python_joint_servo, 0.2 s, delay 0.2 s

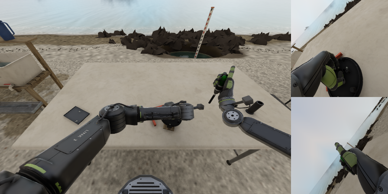R joints 27 72 -47 113 123 48 29, 552 -345 302, 81 54 20, 51 -84 22, 0, tips 68 94 80, 22 47 83, 6 36 71, -12 35 71, -28 43 74. L joints 67 -15 -90 69 27 -94 100, 483 -156 54, 7 1 -100, -96 -27 -7, 8, tips 18 -30 106, 18 -63 108, 6 -43 74, -10 -40 66, -21 -39 60. Torso joints 383. Base. Head 0 45. Camera 104 -4 594, 71 0 -71, 0 -100 0
right.servo_j([0.465, 1.260, -0.819, 1.978, 2.148, 0.844, 0.502])
right.gripper.move(0.000)
right.move_thumb(0.068, 0.094, 0.080)
right.move_index(0.022, 0.047, 0.083)
right.move_middle(0.006, 0.036, 0.071)
right.move_ring(-0.012, 0.035, 0.071)
right.move_little(-0.028, 0.043, 0.074)
left.servo_j([1.171, -0.256, -1.575, 1.212, 0.467, -1.647, 1.737])
left.gripper.move(0.008)
left.move_thumb(0.018, -0.030, 0.106)
left.move_index(0.018, -0.063, 0.108)
left.move_middle(0.006, -0.043, 0.074)
left.move_ring(-0.010, -0.040, 0.066)
left.move_little(-0.021, -0.039, 0.060)
torso.move(0.383)
base.move(0.000, 0.000, 0.000)
head.move(0.001, 0.786)

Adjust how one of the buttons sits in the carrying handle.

right.servo_j([0.466, 1.262, -0.819, 1.980, 2.153, 0.842, 0.496])
right.move_thumb(0.064, 0.096, 0.080)
right.move_index(0.022, 0.047, 0.081)
right.move_middle(0.005, 0.038, 0.070)
right.move_ring(-0.012, 0.036, 0.068)
right.move_little(-0.028, 0.043, 0.072)
left.servo_j([1.170, -0.253, -1.575, 1.216, 0.466, -1.648, 1.738])
left.gripper.move(0.001)
left.move_thumb(0.018, -0.035, 0.106)
left.move_index(0.019, -0.058, 0.108)
left.move_little(-0.022, -0.040, 0.059)
